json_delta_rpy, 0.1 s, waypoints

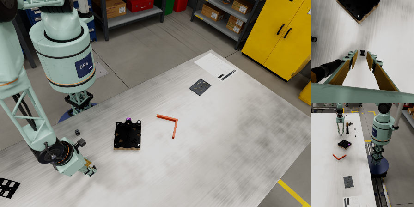R 489 -403 49, 11 28 -95, 94 -35 0, 40. Base. Camera 876 -629 1011, -26 59 -76, 86 50 9

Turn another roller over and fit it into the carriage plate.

{"arm": {"position": {"x": 1.1, "y": -0.2, "z": -9.9}, "rotation": {"roll": -0.4, "pitch": -0.4, "yaw": -0.7}}, "base": {"forward": 0.1, "left": 0.0, "turn_left": 0.0}}
